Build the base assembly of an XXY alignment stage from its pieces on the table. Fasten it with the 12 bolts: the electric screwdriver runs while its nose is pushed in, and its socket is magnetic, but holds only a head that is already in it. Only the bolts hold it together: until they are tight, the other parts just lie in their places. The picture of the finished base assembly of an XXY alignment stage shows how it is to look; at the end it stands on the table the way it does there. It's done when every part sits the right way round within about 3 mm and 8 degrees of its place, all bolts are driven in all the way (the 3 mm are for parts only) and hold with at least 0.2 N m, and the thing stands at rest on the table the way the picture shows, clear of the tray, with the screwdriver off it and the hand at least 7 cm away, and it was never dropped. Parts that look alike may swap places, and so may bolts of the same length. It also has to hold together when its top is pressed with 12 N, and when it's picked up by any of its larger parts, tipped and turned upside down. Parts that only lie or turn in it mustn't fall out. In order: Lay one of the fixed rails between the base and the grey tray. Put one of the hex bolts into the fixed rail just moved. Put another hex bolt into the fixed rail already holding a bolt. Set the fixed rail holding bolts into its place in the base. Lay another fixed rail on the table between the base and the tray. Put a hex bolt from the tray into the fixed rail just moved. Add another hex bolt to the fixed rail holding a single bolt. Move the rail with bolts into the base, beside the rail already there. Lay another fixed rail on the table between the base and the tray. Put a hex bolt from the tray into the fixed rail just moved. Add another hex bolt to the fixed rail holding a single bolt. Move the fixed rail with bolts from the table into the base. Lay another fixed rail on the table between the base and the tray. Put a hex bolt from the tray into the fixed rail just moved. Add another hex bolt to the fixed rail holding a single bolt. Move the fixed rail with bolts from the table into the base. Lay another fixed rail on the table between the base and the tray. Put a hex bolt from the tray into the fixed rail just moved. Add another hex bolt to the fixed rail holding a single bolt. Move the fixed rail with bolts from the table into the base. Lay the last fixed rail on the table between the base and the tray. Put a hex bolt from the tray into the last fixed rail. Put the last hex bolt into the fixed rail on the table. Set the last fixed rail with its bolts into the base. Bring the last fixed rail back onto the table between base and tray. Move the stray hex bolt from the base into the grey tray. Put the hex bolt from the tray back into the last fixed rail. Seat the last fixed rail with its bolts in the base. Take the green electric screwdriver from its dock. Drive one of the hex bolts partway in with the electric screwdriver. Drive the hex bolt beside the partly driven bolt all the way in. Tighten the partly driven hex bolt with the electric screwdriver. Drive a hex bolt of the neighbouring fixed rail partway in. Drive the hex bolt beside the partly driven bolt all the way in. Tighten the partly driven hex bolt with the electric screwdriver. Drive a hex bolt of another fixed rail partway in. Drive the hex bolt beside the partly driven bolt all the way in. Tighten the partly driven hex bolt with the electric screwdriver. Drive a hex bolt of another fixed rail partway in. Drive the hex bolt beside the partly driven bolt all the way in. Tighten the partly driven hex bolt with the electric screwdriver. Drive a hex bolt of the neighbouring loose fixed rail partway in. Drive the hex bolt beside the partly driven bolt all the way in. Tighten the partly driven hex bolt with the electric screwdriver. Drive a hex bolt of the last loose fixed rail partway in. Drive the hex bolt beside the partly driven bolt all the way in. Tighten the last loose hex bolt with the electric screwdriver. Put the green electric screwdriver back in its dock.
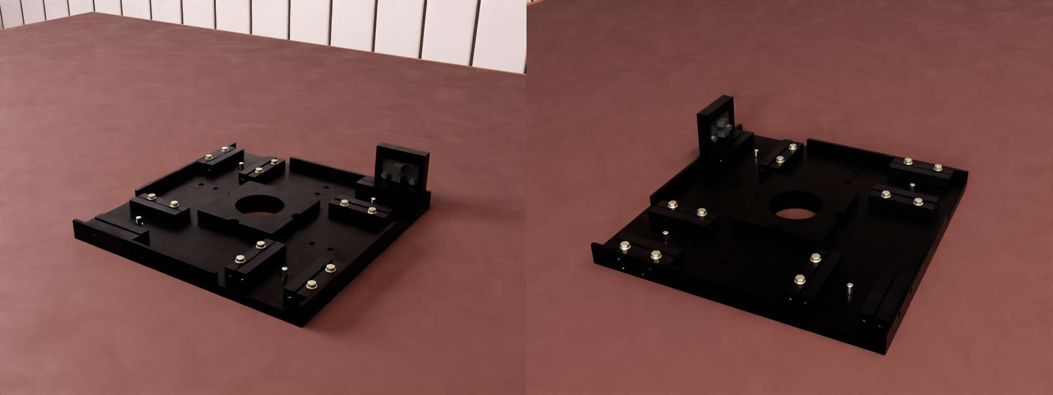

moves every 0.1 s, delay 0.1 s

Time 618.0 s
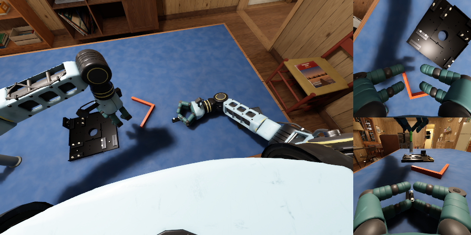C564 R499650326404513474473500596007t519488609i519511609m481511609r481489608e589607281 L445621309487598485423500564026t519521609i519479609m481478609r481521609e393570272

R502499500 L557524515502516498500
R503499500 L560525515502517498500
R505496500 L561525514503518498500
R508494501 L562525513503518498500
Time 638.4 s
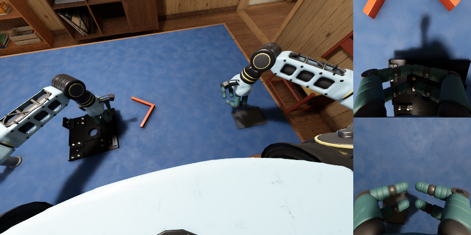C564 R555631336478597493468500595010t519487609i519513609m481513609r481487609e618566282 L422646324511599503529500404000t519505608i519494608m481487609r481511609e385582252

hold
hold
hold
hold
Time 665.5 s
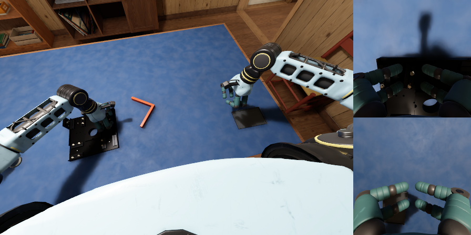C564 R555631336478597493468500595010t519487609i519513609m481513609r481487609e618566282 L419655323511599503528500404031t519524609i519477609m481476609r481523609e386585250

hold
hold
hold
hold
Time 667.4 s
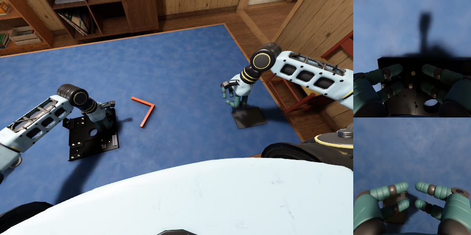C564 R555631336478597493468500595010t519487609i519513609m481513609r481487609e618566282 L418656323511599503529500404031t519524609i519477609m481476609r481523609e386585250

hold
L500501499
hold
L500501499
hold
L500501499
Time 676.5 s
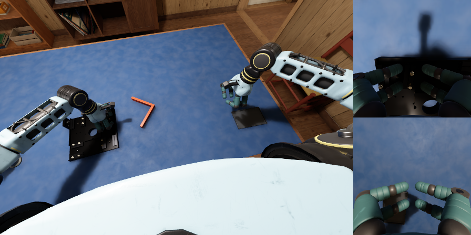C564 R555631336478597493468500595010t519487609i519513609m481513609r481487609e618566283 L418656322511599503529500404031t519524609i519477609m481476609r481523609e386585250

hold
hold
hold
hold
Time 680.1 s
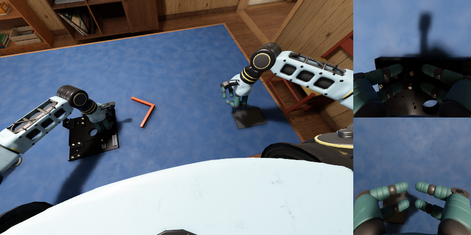C564 R555631336478597493468500595010t519487609i519513609m481513609r481487609e618566283 L418656322511599503529500404031t519524609i519477609m481476609r481523609e386585250

hold
hold
hold
hold
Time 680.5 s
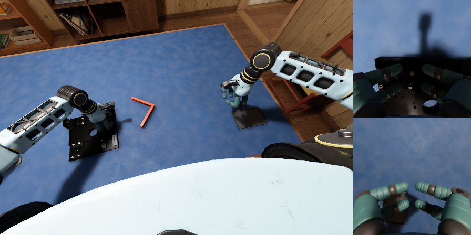C564 R555631336478597493468500595010t519487609i519513609m481513609r481487609e618566283 L418656322511599503529500404031t519524609i519477609m481476609r481523609e386585250

hold
hold
hold
hold
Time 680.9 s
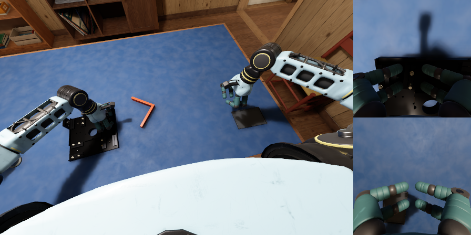C564 R555631336478597493468500595010t519487609i519513609m481513609r481487609e618566283 L418656322511599503529500404031t519524609i519477609m481476609r481523609e386585250

hold
hold
hold
hold
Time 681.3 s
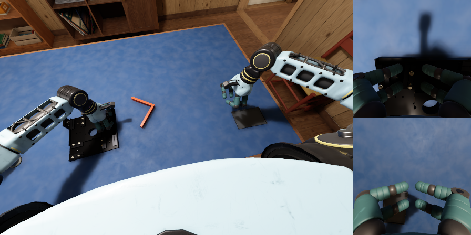C564 R555631336478597493468500595010t519487609i519513609m481513609r481487609e618566283 L418656322511599503529500404031t519524609i519477609m481476609r481523609e386585250

hold
hold
hold
hold
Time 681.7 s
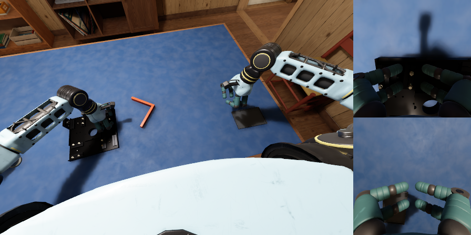C564 R555631336478597493468500595010t519487609i519513609m481513609r481487609e618566283 L418656322511599503529500404031t519524609i519477609m481476609r481523609e386585250

hold
hold
hold
hold
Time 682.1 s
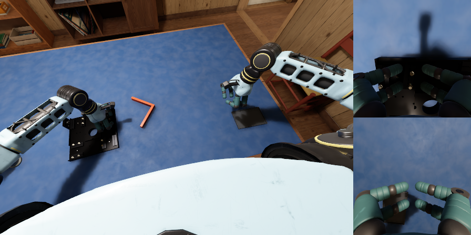C564 R555631336478597493468500595010t519487609i519513609m481513609r481487609e618566283 L418656322511599503529500404031t519524609i519477609m481476609r481523609e386585250

hold
hold
hold
hold
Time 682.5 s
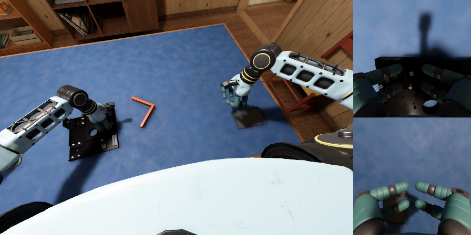C564 R555631336478597493468500595010t519487609i519513609m481513609r481487609e618566283 L418656322511599503529500404031t519524609i519477609m481476609r481523609e386585250

hold
hold
hold
hold
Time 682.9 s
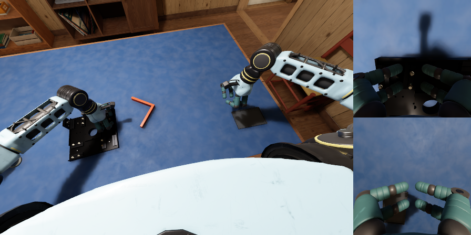C564 R555631336478597493468500595010t519487609i519513609m481513609r481487609e618566283 L418656322511599503529500404031t519524609i519477609m481476609r481523609e386585250

hold
hold
hold
hold
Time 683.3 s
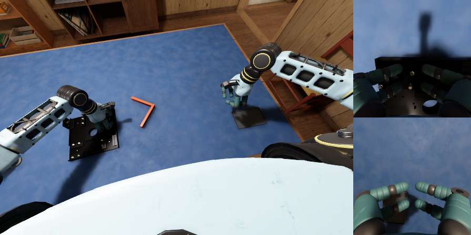C564 R555631336478597493468500595010t519487609i519513609m481513609r481487609e618566283 L418656322511599503529500404031t519524609i519477609m481476609r481523609e386585250

hold
hold
hold
hold
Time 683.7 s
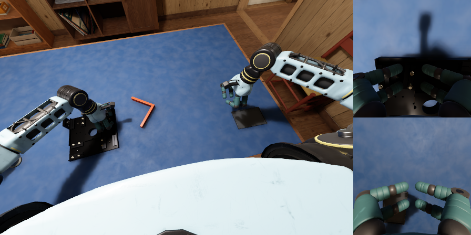C564 R555631336478597493468500595010t519487609i519513609m481513609r481487609e618566283 L418656322511599503529500404031t519524609i519477609m481476609r481523609e386585250

hold
hold
hold
hold
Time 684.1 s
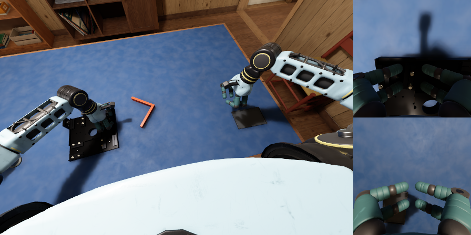C564 R555631336478597493468500595010t519487609i519513609m481513609r481487609e618566283 L418656322511599503529500404031t519524609i519477609m481476609r481523609e386585250

hold
hold
hold
hold
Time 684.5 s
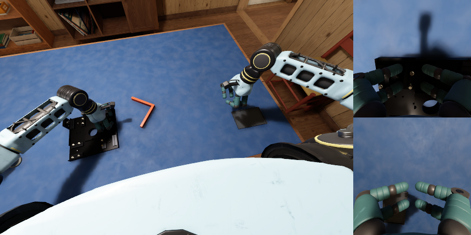C564 R555631336478597493468500595010t519487609i519513609m481513609r481487609e618566283 L418656322511599503529500404031t519524609i519477609m481476609r481523609e386585250

hold
hold
hold
hold
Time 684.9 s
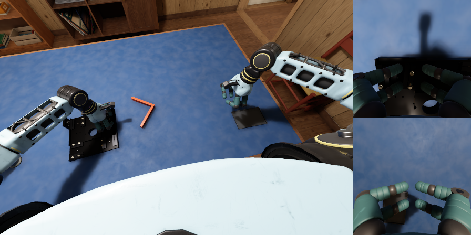C564 R555631336478597493468500595010t519487609i519513609m481513609r481487609e618566283 L418656322511599503529500404031t519524609i519477609m481476609r481523609e386585250

hold
hold
L500499499
L500497499
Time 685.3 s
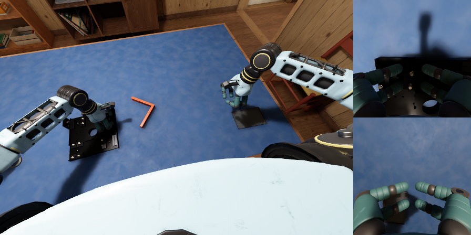C564 R555631336478597493468500595010t519487609i519513609m481513609r481487609e618566283 L418656322511599503529500404031t519524609i519477609m481476609r481523609e386585250

L500495499
L500490500
L500486500500501500500
L501485500500502500500
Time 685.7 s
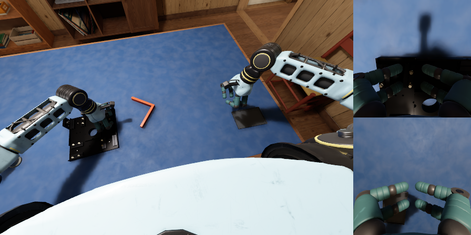C564 R555631336478597493468500595010t519487609i519513609m481513609r481487609e618566282 L418655322511599503529500404031t519524609i519477609m481476609r481523609e385585250

L503485501500504500500t500495500i500505500m500505500r500495500
L506488503500507500500
L509491504500510500500t500495500i500505500m500505500r500495500
L509495504500511500500t500496500i500504500m500505500r500496500
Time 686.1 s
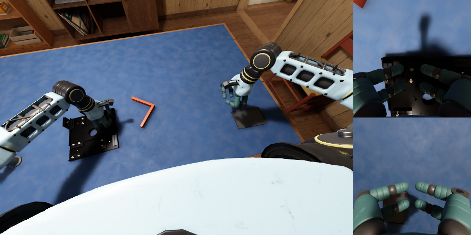C564 R555631336478597493468500595010t519487609i519513609m481513609r481487609e618566283 L419650323512599503524500403023t519519609i519480609m481480609r481520609e385584251

L508497503500509500500t500498499i500503499m500503499r500497499
L505498502500506500500t500497498i500505497m500504498r500496498
Lt500497499m500504498r500496498
Lt500497499i500504498
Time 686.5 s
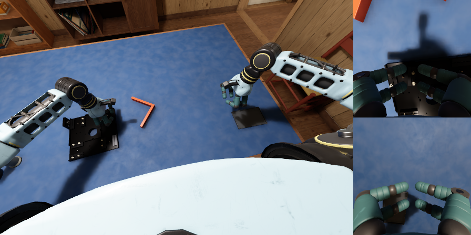C564 R555631336478597493468500595010t519487609i519513609m481513609r481487609e618566282 L422649324512599502515500401015t519516608i519485608m481484608r481516608e386584253

Lt500501502i500498502m500499502r500501502
Lt500502501m500498502r500502502
Lt500502501
Li500499501
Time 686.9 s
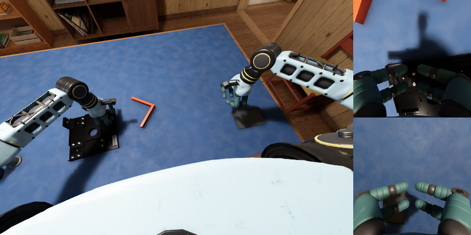C564 R555631336478597493468500595010t519487609i519513609m481513609r481487609e618566282 L422649324512599501514500401016t519516609i519484609m481484609r481516609e386584253

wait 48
L500500499
L500502499
L500505499
L500509499500499500500
L500513499
L500513499
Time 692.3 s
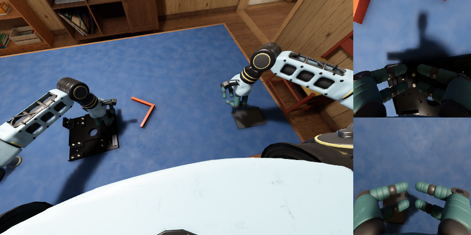C564 R555631336478597493468500595010t519487609i519513609m481513609r481487609e618566282 L422651324512599501515500401016t519516609i519484609m481484609r481516609e387585253

L499512499
L499509499
hold
L500503499
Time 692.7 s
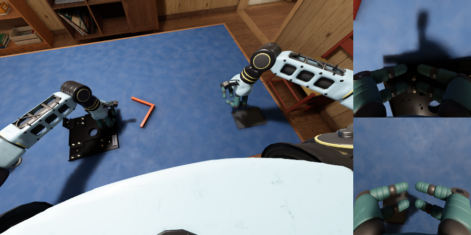C564 R555631336478597493468500595010t519487609i519513609m481513609r481487609e618566282 L422655324512599501515500401016t519516609i519484609m481484609r481516609e387586253

hold
hold
Lt500495500i500505500m500505500r500495500
hold
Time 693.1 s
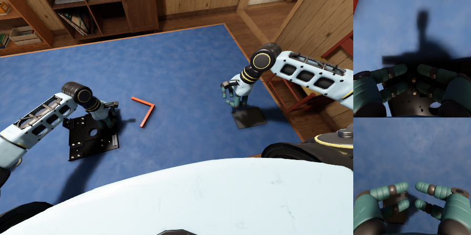C564 R555631336478597493468500595010t519487609i519513609m481513609r481487609e618566283 L422655324512599502515500401016t519516609i519484609m481484609r481516609e387586253

Lt500495500i500505500m500505500r500495500
Lt500495500i500505500m500499500r500501500
Lt500495500i500505500m500498500r500502500
Lt500495500i500505500
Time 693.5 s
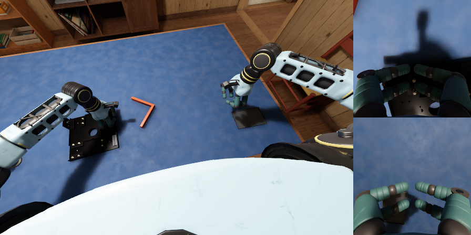C564 R555631336478597493468500595010t519487609i519513609m481513609r481487609e618566283 L422655324512599501515500401002t519508609i519491609m481487609r481513609e387586253

Lt500496500i500505500
Lt500498498i500504497m500506497r500494497
Lt500496496i500508494m500511494r500489494
Lt500494494i500510491m500514491r500486491
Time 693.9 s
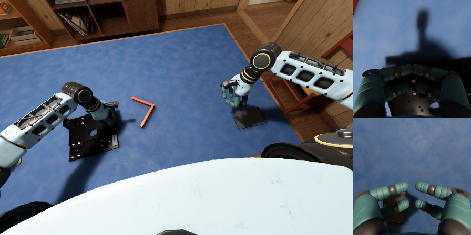C564 R555631336478597493468500595010t519487609i519513609m481513609r481487609e618566282 L422655324512599502515500401000t519505608i519495608m481488608r481512608e387586253

hold
Lt500495496r500488492
hold
Li500507495m500512492
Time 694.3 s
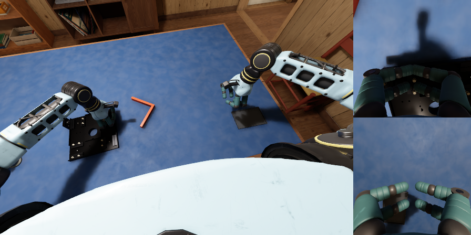C564 R555631336478597493468500595010t519487609i519513609m481513609r481487609e618566283 L422655324512599502515500401000t519505607i519497606m481489608r481511608e387586253

hold
Lt500494497r500494497
Lt500494496i500508494m500506497
hold
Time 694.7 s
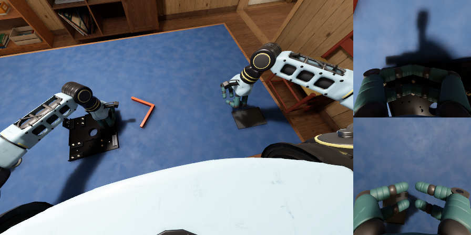C564 R555631336478597493468500595010t519487609i519513609m481513609r481487609e618565282 L422655324512599501515500401000t519504607i519497607m481496605r481504604e387586253

Lt500494496i500509494r500495498
hold
Lt500493496m500506496r500494497
hold
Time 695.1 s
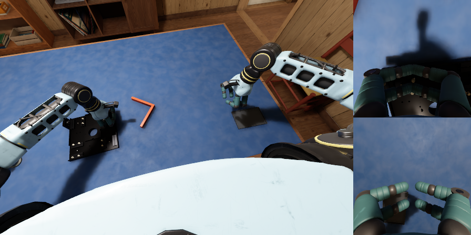C564 R555631336478597493468500595010t519487609i519513609m481513609r481487609e618566283 L422655324512599502515500401000t519504608i519497607m481496605r481504605e387586253

Lt500493495i500509493
Li500510493m500507496r500494496
hold
hold
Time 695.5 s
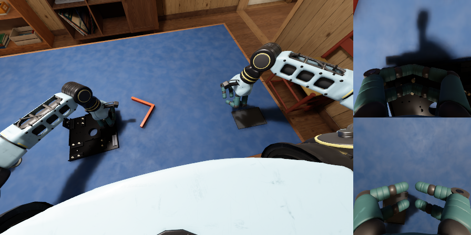C564 R555631336478597493468500595010t519487609i519513609m481513609r481487609e618566283 L422655324512599501515500401000t519504608i519497608m481496606r481504605e387586253

Lm500507495
hold
Lr500493496
hold
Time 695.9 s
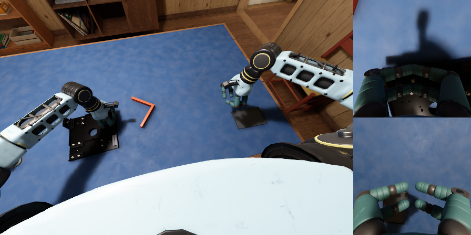C564 R555631336478597493468500595010t519487609i519513609m481513609r481487609e618566283 L422655324512599502515500401000t519504608i519497608m481497606r481504605e387586253

hold
hold
hold
hold
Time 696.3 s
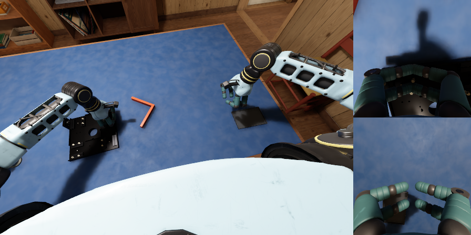C564 R555631336478597493468500595010t519487609i519513609m481513609r481487609e618566283 L422655324512599502515500401000t519504608i519497608m481496606r481504605e387586253

hold
hold
Li500510492
hold
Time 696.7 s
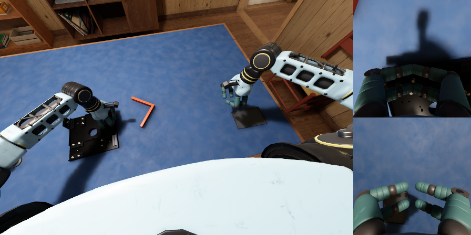C564 R555631336478597493468500595010t519487609i519513609m481513609r481487609e618566283 L422655324512599502515500401000t519504608i519497608m481496606r481504605e387586253

hold
hold
hold
hold
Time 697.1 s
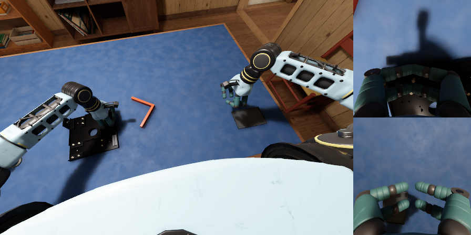C564 R555631336478597493468500595010t519487609i519513609m481513609r481487609e618566283 L422655324512599502515500401000t519504609i519497608m481496606r481504605e387586253

hold
hold
hold
hold
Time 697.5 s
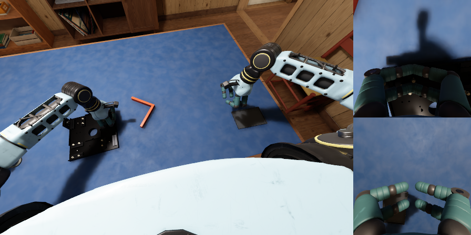C564 R555631336478597493468500595010t519487609i519513609m481513609r481487609e618566283 L422655324512599502515500401000t519504608i519497608m481496606r481504605e387586253

hold
hold
hold
hold
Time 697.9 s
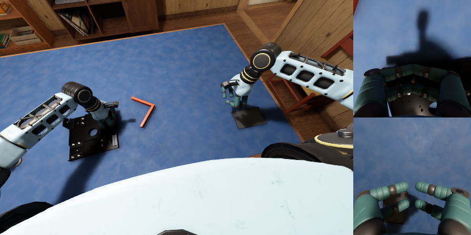C564 R555631336478597493468500595010t519487609i519513609m481513609r481487609e618566283 L422655324512599502515500401000t519504608i519497608m481496606r481504605e387586253

hold
hold
hold
hold
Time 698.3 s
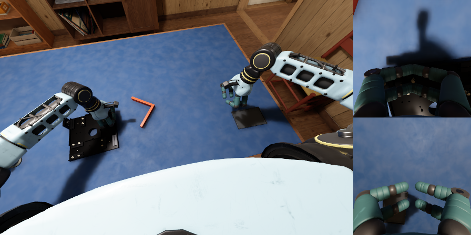C564 R555631336478597493468500595010t519487609i519513609m481513609r481487609e618566283 L422655324512599502515500401000t519504608i519497608m481496606r481504605e387586253

hold
hold
hold
hold
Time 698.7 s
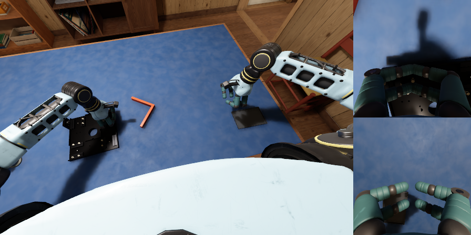C564 R555631336478597493468500595010t519487609i519513609m481513609r481487609e618566283 L422655324512599502515500401000t519504609i519497608m481496606r481504606e387586253

hold
hold
hold
hold
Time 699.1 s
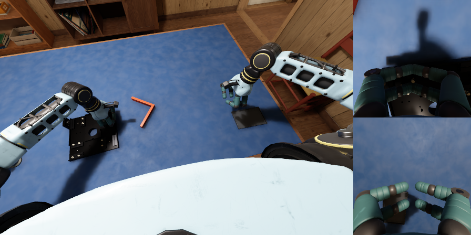C564 R555631336478597493468500595010t519487609i519513609m481513609r481487609e618566283 L422655324512599502515500401000t519504608i519497608m481496606r481504605e387586253

hold
hold
hold
hold
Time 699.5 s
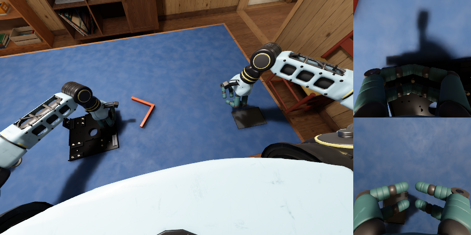C564 R555631336478597493468500595010t519487609i519513609m481513609r481487609e618566283 L422655324512599502515500401000t519504608i519497608m481496606r481504605e387586253

hold
hold
hold
hold
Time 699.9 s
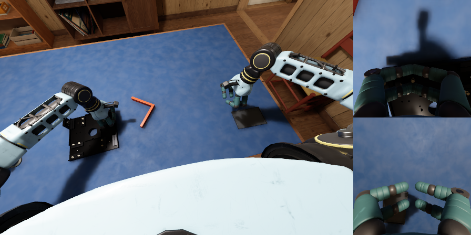C564 R555631336478597493468500595010t519487609i519513609m481513609r481487609e618566283 L422655324511599502515500401000t519504608i519497608m481496606r481504605e387586253

hold
Li500510492m500506495r500493496
Lt500498497i500503496m500501498r500498499
L500500500t500506500i500494500m500493502r500506503
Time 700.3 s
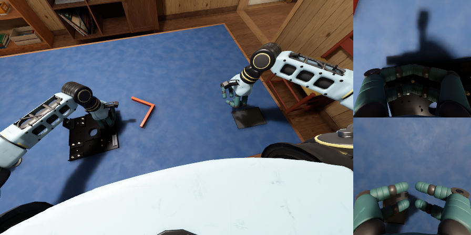C564 R555631336478597493468500595010t519487609i519513609m481513609r481487609e618566283 L422655324512599502515500401000t519504608i519497608m481496606r481504605e387586253

Lt500511500i500489501m500489503r500511503
Lt500510501i500489502r500510503
Lt500506501m500491503r500507502
Lm500492504
